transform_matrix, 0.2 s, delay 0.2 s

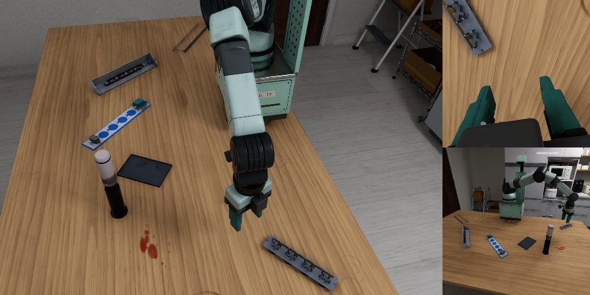R 168 552 143, -2 -2 -100, 91 40 -3, 53. Camera 345 1025 859, -17 -70 -70, -98 22 2
matrix: -0.404 0.915 -0.024 0.168 0.915 0.403 -0.018 0.552 -0.007 -0.029 -1.000 0.143; gripper: 0.053

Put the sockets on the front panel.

matrix: -0.606 0.795 -0.029 0.098 0.795 0.606 -0.024 0.567 -0.002 -0.037 -0.999 0.091
